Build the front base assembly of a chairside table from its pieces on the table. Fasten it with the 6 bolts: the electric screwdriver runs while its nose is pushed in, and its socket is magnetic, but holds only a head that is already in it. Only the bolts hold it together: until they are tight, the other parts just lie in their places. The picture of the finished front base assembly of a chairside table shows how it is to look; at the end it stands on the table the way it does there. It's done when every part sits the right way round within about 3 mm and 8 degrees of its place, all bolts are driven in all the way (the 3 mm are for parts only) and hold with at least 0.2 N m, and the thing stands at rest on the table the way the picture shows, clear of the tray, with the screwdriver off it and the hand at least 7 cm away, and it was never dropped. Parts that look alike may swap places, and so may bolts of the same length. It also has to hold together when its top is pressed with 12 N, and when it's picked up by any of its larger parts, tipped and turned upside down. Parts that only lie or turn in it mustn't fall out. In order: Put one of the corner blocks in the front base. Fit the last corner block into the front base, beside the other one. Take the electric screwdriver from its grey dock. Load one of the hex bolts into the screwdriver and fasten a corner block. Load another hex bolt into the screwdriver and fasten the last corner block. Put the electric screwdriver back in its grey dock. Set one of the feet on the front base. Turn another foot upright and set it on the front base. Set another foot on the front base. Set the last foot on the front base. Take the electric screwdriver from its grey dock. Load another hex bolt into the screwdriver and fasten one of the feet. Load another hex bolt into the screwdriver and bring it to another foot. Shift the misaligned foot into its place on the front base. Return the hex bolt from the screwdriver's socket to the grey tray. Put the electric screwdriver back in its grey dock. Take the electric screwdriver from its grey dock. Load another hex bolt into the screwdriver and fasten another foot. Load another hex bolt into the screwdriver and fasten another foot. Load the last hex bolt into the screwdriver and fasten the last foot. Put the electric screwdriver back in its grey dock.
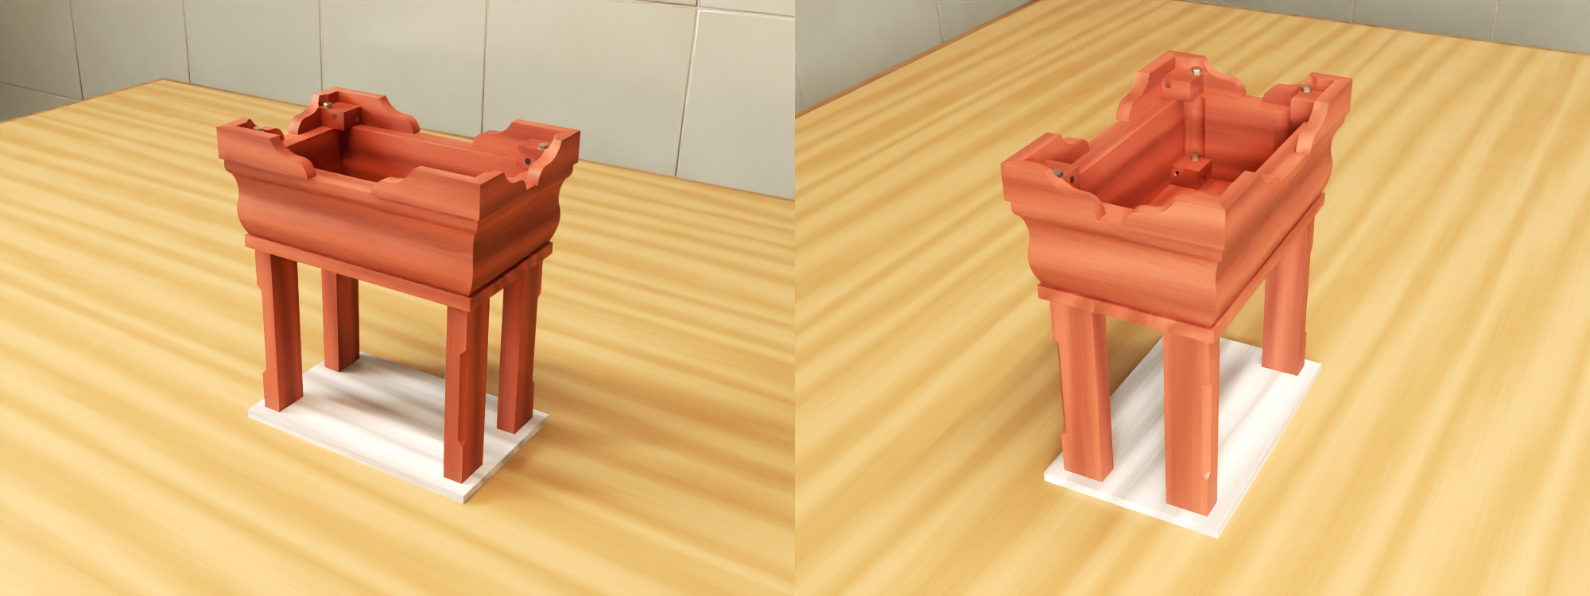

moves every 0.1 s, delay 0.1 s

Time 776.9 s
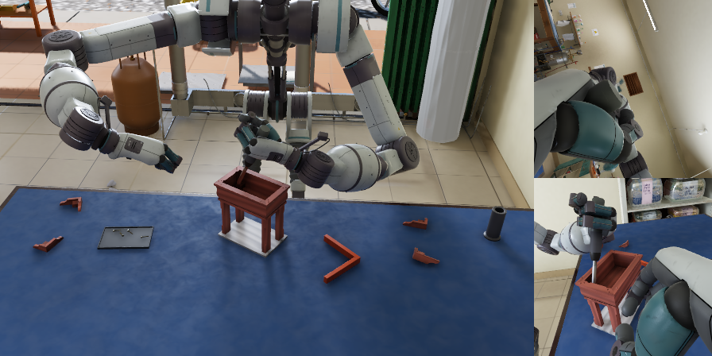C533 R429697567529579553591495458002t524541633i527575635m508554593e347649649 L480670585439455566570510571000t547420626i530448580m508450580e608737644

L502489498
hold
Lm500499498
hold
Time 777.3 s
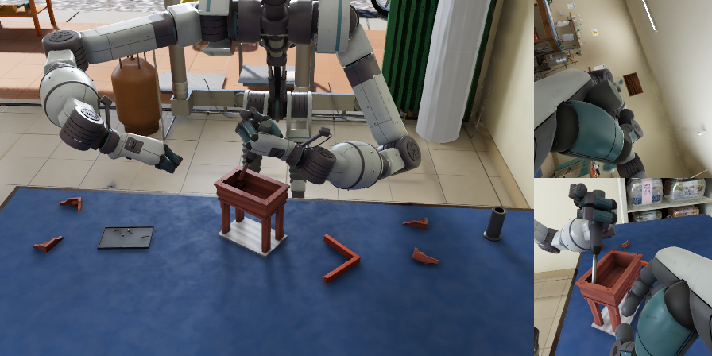C533 R429697567529579553591495458002t524541633i527575635m508554593e347649649 L481667584439455566570510571000t548420626i530448580m508450580e608736642

L500499501500500500500
hold
hold
Lt495490492
Li501497489
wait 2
Li502497489
hold
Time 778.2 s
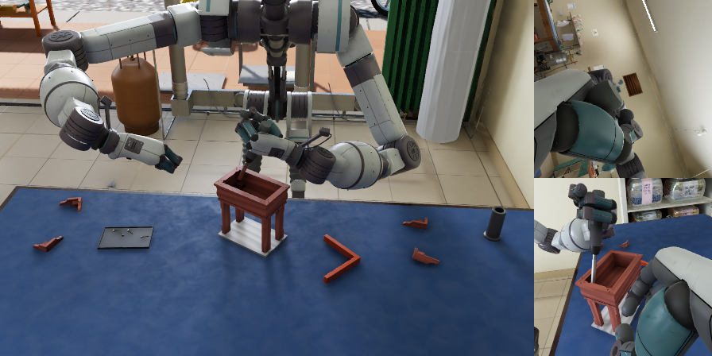C533 R429697567529579553591495458002t524541633i527575635m508554593e347649649 L481667584439455565570510571000t547420626i530448580m508450580e608736642

hold
hold
Lt496491492m499499498
hold
Li501497489
hold
Lm500499498
hold
Lm501499498
hold
hold
hold
Lt496490493
hold
hold
hold
Lt496490493m500498497
hold
hold
hold
Li501497489
hold
hold
hold
Lm500499497
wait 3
Lm500499498
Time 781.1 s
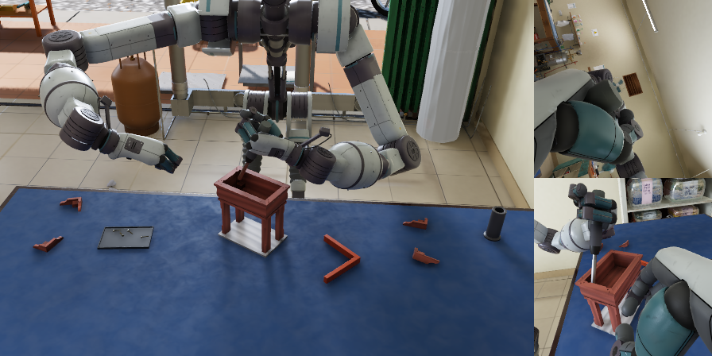C533 R429697567529579553591495458002t524541633i527575635m508554593e347649649 L481667584439455565570510571000t548420626i530448580m508450580e608736642

hold
hold
hold
hold
hold
hold
hold
hold
hold
hold
hold
hold
hold
Lt497489492
hold
hold
hold
hold
hold
hold
hold
Li501496489
hold
Lt496490493
hold
Lm500499497
hold
hold
hold
hold
hold
hold
hold
Lt496489492
hold
hold
hold
Lm500499498
hold
hold
hold
hold
hold
Lt495490492
hold
hold
hold
Lt496490492
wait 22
Lm500500497
hold
hold
hold
Lm500499498
hold
hold
hold
hold
hold
hold
hold
hold
hold
hold
hold
hold
Lm500498498
hold
